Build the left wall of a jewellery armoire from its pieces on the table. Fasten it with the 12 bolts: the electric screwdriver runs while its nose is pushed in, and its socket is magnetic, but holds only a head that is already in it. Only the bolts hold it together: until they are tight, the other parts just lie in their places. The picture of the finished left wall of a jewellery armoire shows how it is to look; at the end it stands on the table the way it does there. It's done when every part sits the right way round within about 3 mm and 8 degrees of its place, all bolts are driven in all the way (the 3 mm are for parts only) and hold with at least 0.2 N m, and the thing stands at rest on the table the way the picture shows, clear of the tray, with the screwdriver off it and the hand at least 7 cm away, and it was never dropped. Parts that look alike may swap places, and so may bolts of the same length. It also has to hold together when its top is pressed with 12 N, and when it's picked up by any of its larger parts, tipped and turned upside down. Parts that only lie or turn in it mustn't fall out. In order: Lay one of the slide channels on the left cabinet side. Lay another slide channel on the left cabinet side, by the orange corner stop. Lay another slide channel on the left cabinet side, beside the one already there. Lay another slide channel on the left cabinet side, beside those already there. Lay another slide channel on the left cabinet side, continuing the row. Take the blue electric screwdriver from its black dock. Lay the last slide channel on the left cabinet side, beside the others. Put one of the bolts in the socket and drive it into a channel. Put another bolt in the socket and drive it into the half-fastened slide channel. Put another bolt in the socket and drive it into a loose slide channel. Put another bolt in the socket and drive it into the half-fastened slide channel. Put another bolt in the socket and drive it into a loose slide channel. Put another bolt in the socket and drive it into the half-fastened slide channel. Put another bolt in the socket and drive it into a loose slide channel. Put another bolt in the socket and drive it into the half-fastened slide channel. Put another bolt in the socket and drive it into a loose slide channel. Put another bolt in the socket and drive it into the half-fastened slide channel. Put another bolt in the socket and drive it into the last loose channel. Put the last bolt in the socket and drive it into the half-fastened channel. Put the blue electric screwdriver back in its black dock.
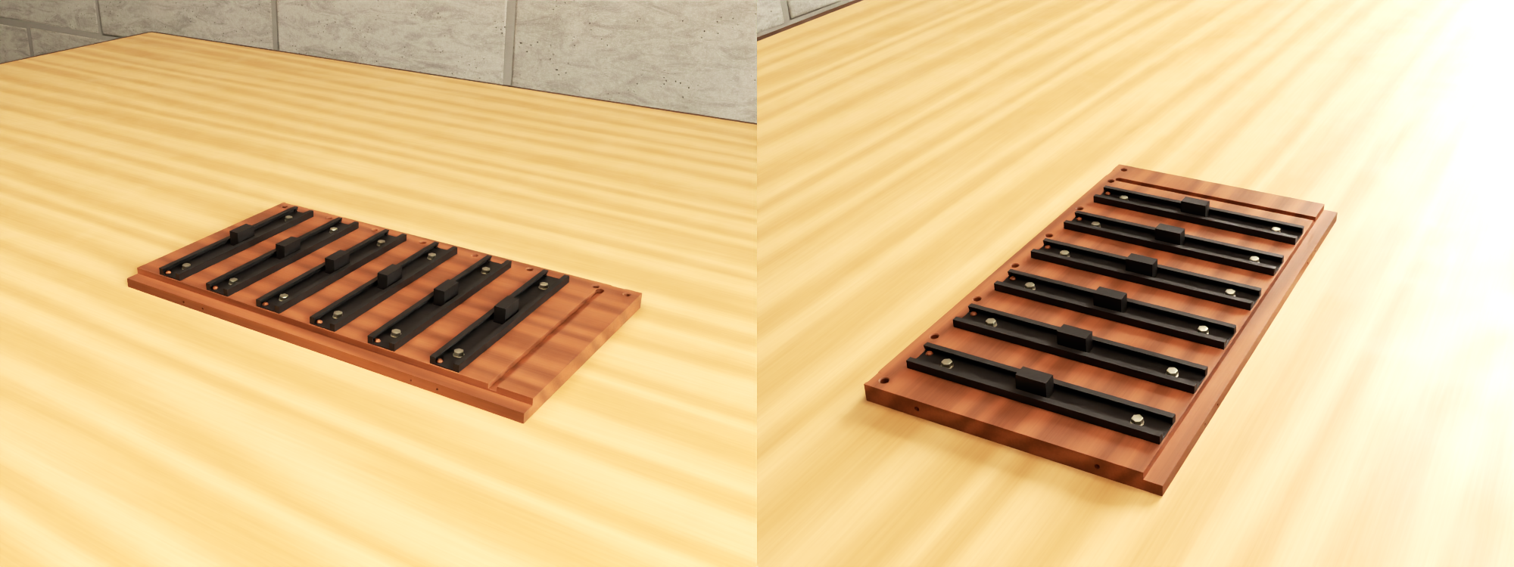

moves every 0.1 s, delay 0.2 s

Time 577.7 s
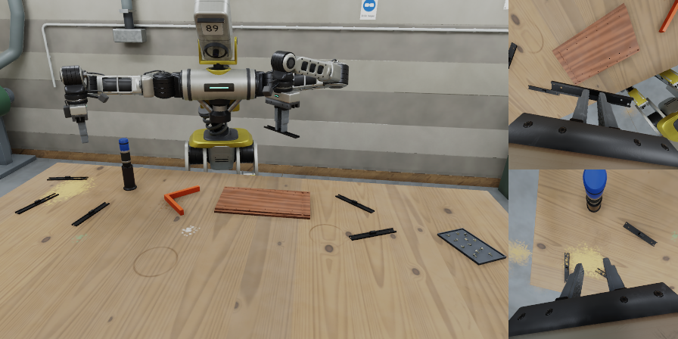C524 R353611553501600500531500405036e335576619 L523597543500600500435500576017e574560590

R466526512500545500500
R471529520499544500500e500500526
R475530525499544501500
R477531527500545501500
R478531527500545500500e502496525
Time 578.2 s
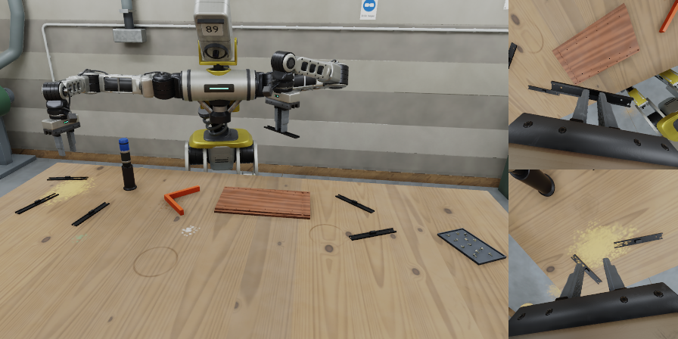C524 R335626559501600500451500413036e335575629 L523597543500600500435500576017e574561590

R479533527500545500500
R480532525500542500500
R482530523500536500500
R487525517500527500500
R493517509500516500500
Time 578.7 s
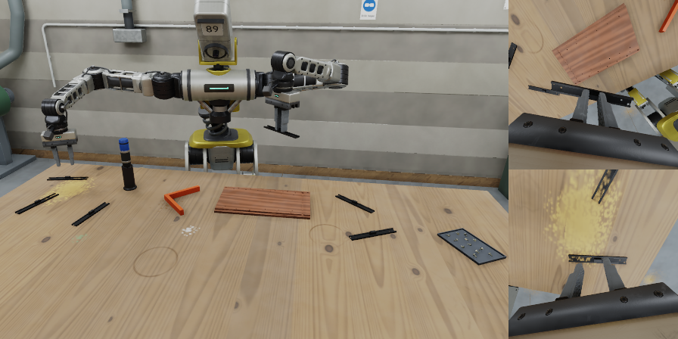C524 R323643573501600500403501474036e336573641 L522597543500600500435500576017e574561590

R497510503500507500500
hold
hold
R500500500
hold
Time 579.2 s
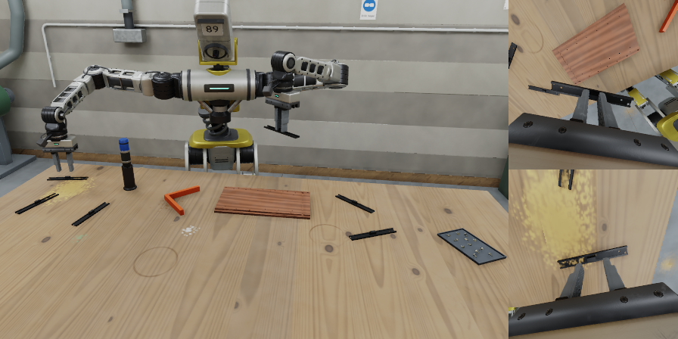C524 R320649576501600500400501495036e336572643 L523597543500600500435500576017e574561590

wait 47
R500500500500500500496
R501505500
R502510500e499504499
R501514500
R501514499
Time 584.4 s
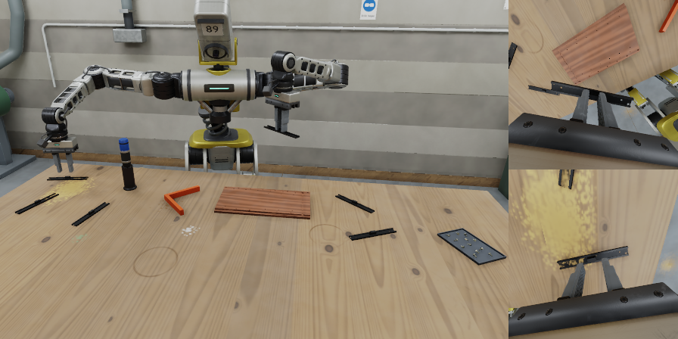C524 R320651576501600500400501495032e336572643 L523597543500600500435500576017e574561590

R501512500
R500507500
hold
R500501500
R500500499500500501468
